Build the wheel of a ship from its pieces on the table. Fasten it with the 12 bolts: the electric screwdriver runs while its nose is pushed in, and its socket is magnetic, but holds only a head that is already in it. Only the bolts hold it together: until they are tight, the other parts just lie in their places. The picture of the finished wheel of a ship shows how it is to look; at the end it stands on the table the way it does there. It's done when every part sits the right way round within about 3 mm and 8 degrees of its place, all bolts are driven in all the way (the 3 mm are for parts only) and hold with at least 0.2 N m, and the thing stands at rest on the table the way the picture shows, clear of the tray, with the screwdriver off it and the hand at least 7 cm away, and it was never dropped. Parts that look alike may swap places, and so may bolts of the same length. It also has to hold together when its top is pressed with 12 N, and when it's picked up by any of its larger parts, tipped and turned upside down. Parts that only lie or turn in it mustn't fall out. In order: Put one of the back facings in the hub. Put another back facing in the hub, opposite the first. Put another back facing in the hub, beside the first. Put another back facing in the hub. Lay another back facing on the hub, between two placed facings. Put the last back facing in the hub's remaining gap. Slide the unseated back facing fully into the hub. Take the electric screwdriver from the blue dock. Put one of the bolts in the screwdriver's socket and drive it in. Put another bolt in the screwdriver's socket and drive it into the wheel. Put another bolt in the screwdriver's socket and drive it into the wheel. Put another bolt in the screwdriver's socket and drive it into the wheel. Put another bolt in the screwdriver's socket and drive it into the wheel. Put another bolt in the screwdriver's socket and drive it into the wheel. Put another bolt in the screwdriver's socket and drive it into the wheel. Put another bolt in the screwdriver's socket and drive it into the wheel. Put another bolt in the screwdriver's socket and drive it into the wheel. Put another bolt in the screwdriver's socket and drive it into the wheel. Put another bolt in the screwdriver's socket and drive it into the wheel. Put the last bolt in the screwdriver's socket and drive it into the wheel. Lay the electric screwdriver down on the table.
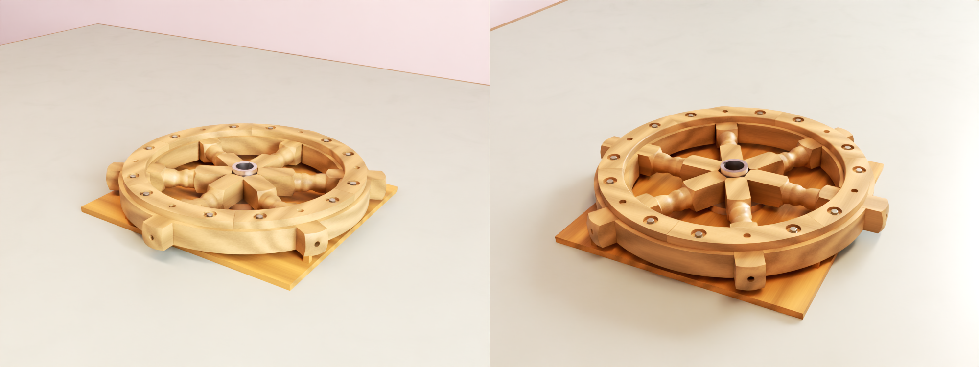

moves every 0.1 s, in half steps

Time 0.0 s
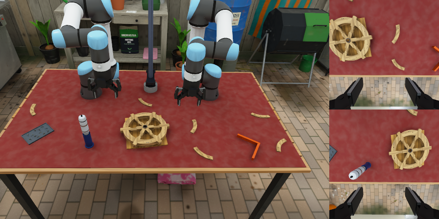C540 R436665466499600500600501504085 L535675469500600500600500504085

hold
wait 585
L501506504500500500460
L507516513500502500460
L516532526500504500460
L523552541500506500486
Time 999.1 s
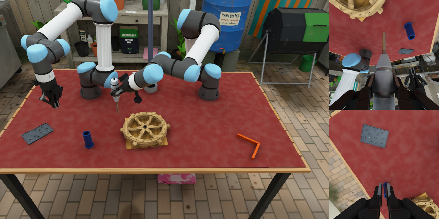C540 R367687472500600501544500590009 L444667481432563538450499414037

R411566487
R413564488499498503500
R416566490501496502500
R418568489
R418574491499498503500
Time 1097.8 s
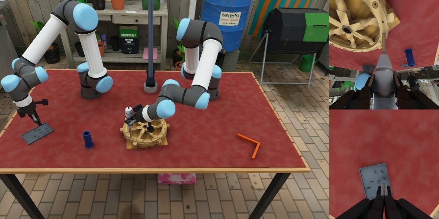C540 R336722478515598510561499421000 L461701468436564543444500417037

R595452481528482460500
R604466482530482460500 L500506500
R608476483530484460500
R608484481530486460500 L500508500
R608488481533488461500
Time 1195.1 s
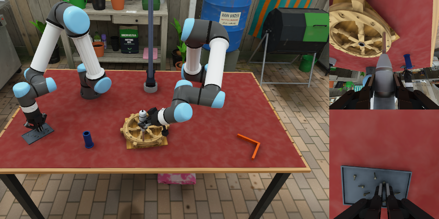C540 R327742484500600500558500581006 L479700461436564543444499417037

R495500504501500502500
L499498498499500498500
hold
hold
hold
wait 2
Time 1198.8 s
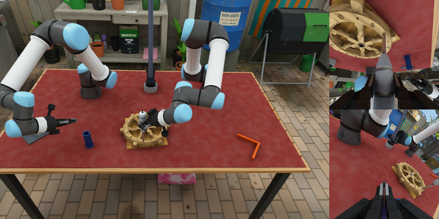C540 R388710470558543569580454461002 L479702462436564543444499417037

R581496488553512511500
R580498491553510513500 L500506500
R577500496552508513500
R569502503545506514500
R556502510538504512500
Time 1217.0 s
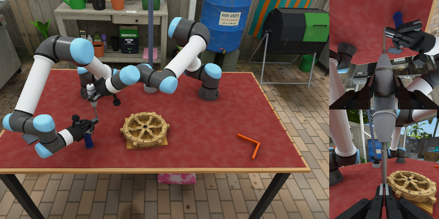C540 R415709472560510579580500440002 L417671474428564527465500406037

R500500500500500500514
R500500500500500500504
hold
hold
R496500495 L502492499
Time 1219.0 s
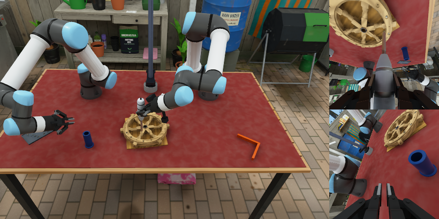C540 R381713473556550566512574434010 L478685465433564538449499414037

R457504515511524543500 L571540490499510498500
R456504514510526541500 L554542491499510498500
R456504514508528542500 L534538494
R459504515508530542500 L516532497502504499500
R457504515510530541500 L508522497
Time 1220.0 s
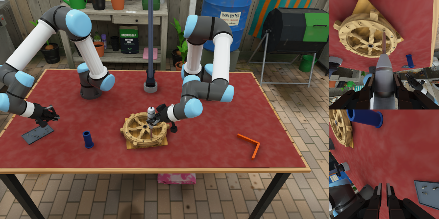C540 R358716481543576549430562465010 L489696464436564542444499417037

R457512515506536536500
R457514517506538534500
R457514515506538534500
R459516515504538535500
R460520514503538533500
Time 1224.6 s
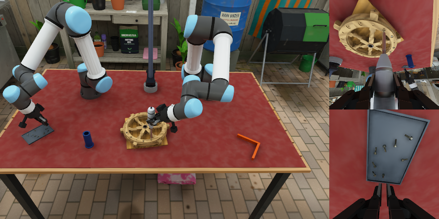C540 R334736489516595526414500552010 L489696464436564542444499417037

hold
hold
hold
hold
hold
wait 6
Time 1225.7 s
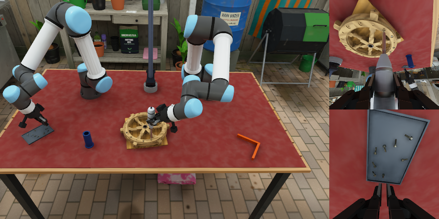C540 R334736489516595526414500552010 L489696464436564542444499417037

hold
hold
hold
hold
hold
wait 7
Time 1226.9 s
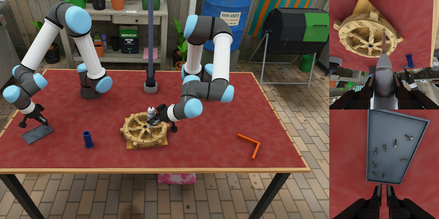C540 R334736489516595526414500552010 L489696464436564542444499417037

hold
R500502500
R503510501 L502502499
R503520501503500501500 L501506497
R503522501 L501508497
R500518500 L502506499
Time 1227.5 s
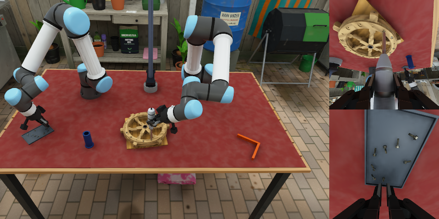C540 R335740490515595528414499552010 L489698463436564542444499417037

R500512500
R500506500 L500502500
R499504498
R499502498500500500503 L500502500
R500502500500500500503 L502502499
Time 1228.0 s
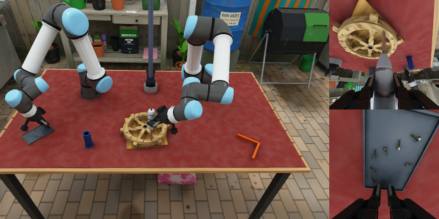C540 R335741489515595528414499552013 L489699463436564542444499417037

R500500500500500500494 L500502500
L500502500
L500502500
hold
hold
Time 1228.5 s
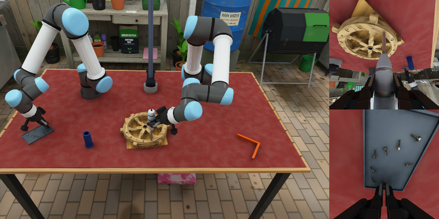C540 R335741489515595528414499552005 L489700463436564542444499417037

R499502498
R499502496496500501500
R499502496489500506500
R497500497481500511500
R499500498477500512500
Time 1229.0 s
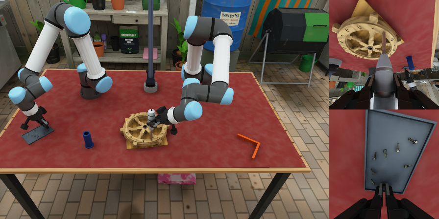C540 R334742488510598518414499552005 L489699463436564542444499417037

R499502498476500515500
R499502498476500515500
R499502496478500514500
R499500498486500509500
R500500500495500504500
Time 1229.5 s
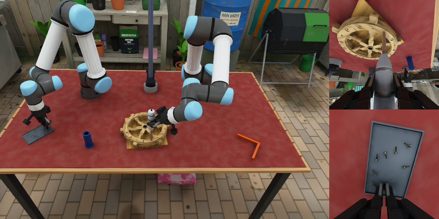C540 R334742488500600501415499552005 L489699463436564542444499417037

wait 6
R500502500
hold
R500502500
hold
hold
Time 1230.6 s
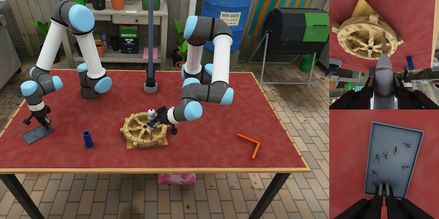C540 R334743488499600501415499552005 L489699463436564542444499417037

hold
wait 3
R500500500500500500495 L499500498
L500504500
L502508499
L502508499
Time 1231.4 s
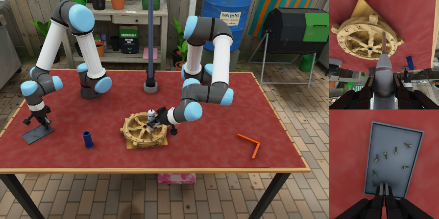C540 R334743488499600501415499552002 L489700463436564543444499417037

L500510500
hold
R500496500 L501508502
R499482498
R501466497500496500500 L500506500
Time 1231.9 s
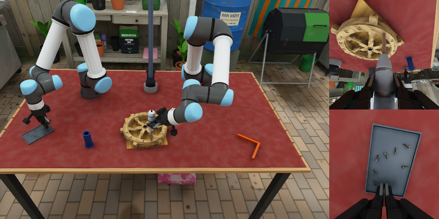C540 R334740488499600500414499552002 L489701463436564542444499417037

R504456499501490496500
R506452500504482492500 L500508500
R511454496508470487500
R519456493508460482500
R524458491507454478500
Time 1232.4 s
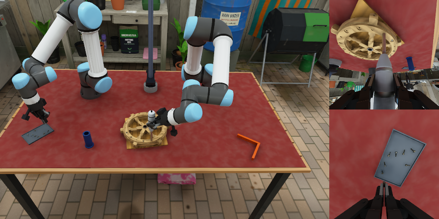C540 R337729487507600505405505532002 L489701463436564543444500417037

R528460490506454476500
R533466490506454476500
R537470491506452475500
R543474489505452473500
R544476486505454473500
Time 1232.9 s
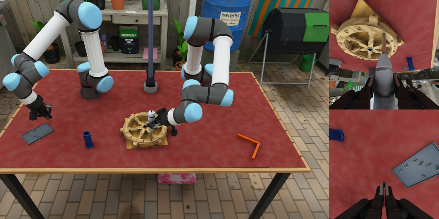C540 R347719484525595519405528485002 L489701463436564543444500417037

R546478486503454471500 L502508499
R546482486500454470500
R546486486499456468500 L500506500
R548490487501458468500
R548492485499458468500
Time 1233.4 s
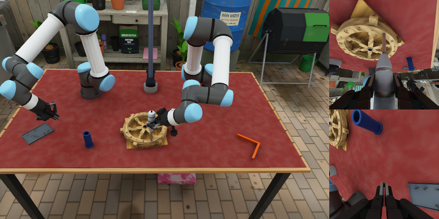C540 R360714480539586534431551449002 L489702463436564543444500417037

R548494485499458466500
R548496485498458465500
R547496483497460463500
R547494483497462461500 L501506502
R549494483497464461500
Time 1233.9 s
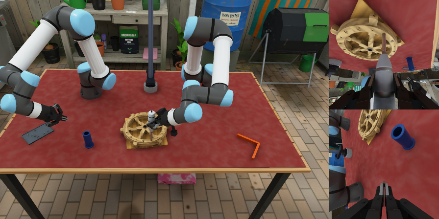C540 R373712476549572549475565429002 L489702463436564543444499417037

R549496483494466460500 L500506500
R550498484493466458500 L500508500
R548500485495466457500
R545498484495468457500
R548498485495472455500
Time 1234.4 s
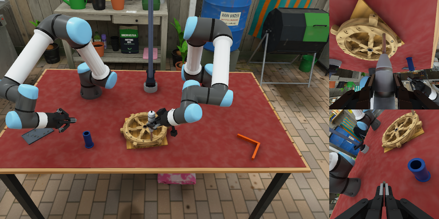C540 R386711472557554562524562425002 L489702463436564543444500417037

R550498484493472456500
R548496487492474454500
R549496489493476451500
R550496491493480451500
R548498491493482451500 L500508500
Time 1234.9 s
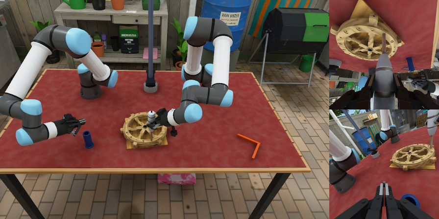C540 R400710469560533573563536432002 L489702463436564543444500417037

R547498494493482451500
R549500500495484451500
R548500504496488453500
R543502508497492461500 L501504502
R534502513498496475500 L501502502
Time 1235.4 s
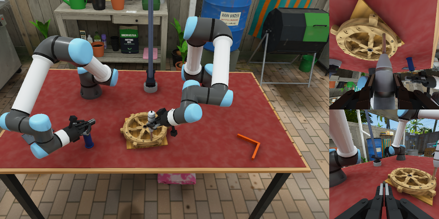C540 R413710470560512579580504439002 L489702463436564542444499417037

R524502515499498485500 L500500500
L500498500499496498500
R503502501499500498500 L500498500499492498500
R500500500 L503498501
L502496499500496500500
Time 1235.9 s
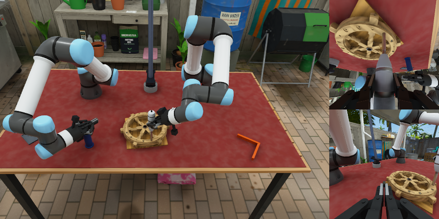C540 R415710471560509580580500440002 L489701463434564540447499415037

L500494500499494498500
L500492500499494498500
hold
hold
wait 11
L500492500
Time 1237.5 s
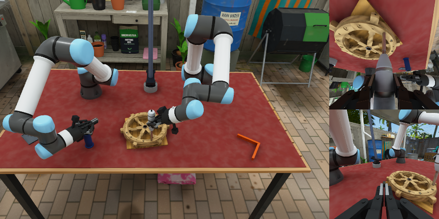C540 R415710471560509580580500440002 L489700463434565538450500413037

L500478500
L494460500
L476444504499498496500
L456436507499494492500
L433436509496488489500
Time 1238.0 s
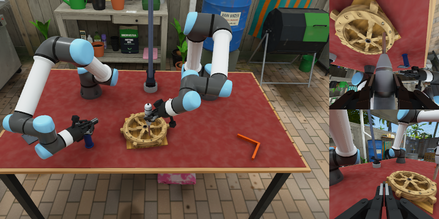C540 R415710471560509580580500440002 L484689464435567536452501412037

L419444512495484487500
L414450514493480487500
L414456514495478491500
L409458513494476494500
L405462513492474496500
